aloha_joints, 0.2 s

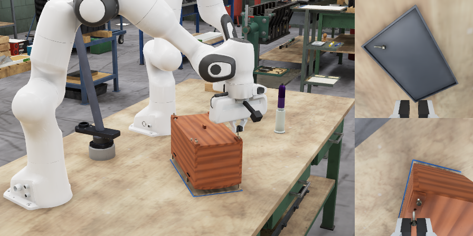R joints 25 18 11 114 -4 48 70, 558 -14 209, 0 0 -100, -54 -84 0, 6. L joints -51 9 -10 157 9 17 -169, 237 702 73, 0 -4 -100, 99 -16 1, 10. Camera 1131 -1455 757, -46 83 -32, 88 48 -1
[-0.890, 0.153, -0.177, 2.736, 0.158, 0.290, -2.948, 0.12, 0.432, 0.320, 0.185, 1.981, -0.076, 0.846, 1.227, 0.08]

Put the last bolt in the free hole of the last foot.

[-0.979, 0.249, -0.167, 2.674, 0.187, 0.235, -3.061, 0.12, 0.432, 0.320, 0.185, 1.980, -0.076, 0.848, 1.227, 0.00]
